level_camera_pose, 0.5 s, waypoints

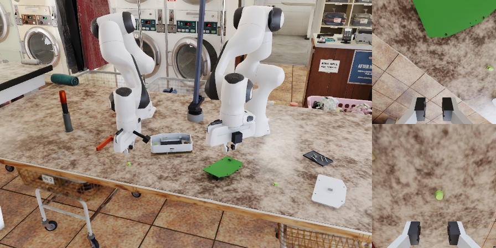R -266 725 1227, -1 100 0, -30 0 -95, 32. L 168 607 1034, 0 100 0, 90 0 43, 19. Camera 808, 0 44 90, 100 0 0
R434681557499600500470500405032 L542652509500600500590500543019

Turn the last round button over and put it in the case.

R432697555499600500470500405030
